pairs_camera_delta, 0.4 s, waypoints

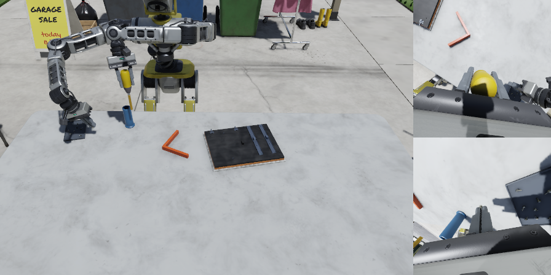R -531 -60 1442, 38 56 73, -92 21 32, 2. L -340 -231 1326, 14 92 36, -92 25 -29, 37. Base. Camera 978, 0 -75 -66

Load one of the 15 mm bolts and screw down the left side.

R: position x=+52 y=-9 z=-10 rotation rx=-10.1 ry=-6.9 rz=-34.9 grip=-2 | L: position x=+10 y=+16 z=-9 rotation rx=+0.0 ry=-1.5 rz=-1.3 grip=-10
